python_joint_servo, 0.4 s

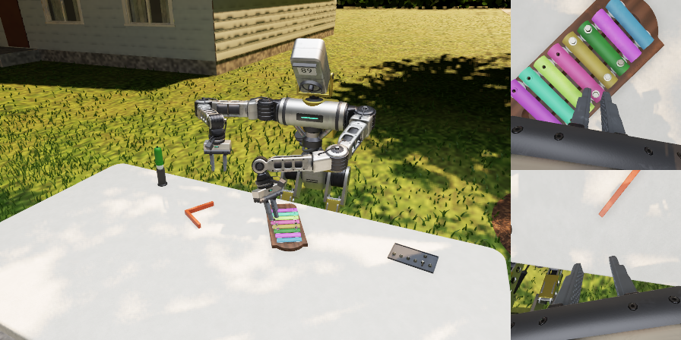R joints 87 80 -82 122 -88 94 25, 349 -330 153, 0 0 -100, 31 -95 0, 40. L joints 75 -8 -89 64 -119 101 -50, 472 -40 46, 15 31 -94, 85 -52 -3, 16. Torso joints 346. Base. Camera 1642 364 835, -84 -34 -43, -37 93 -2
right.servo_j([1.518, 1.389, -1.432, 2.135, -1.534, 1.644, 0.437])
right.gripper.move(0.040)
left.servo_j([1.312, -0.133, -1.551, 1.119, -2.074, 1.758, -0.881])
left.gripper.move(0.016)
torso.move(0.346)
base.move(0.000, 0.000, 0.000)

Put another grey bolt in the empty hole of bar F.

right.servo_j([1.519, 1.388, -1.432, 2.135, -1.534, 1.645, 0.439])
left.servo_j([1.325, 0.042, -1.523, 1.351, -2.098, 1.771, -0.699])
